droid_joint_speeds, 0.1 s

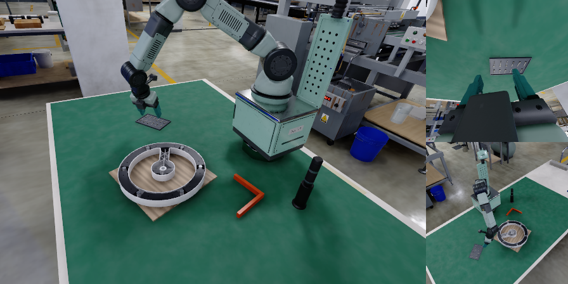R joints 34 54 9 95 -43 49 -39, 397 -329 108, -29 -29 -91, 71 -70 0, 67. Camera 659 572 616, -45 -68 -58, -85 52 6

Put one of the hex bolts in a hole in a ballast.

[0.09, 0.40, -0.08, -0.78, 0.22, 0.47, -0.06, 0.29]
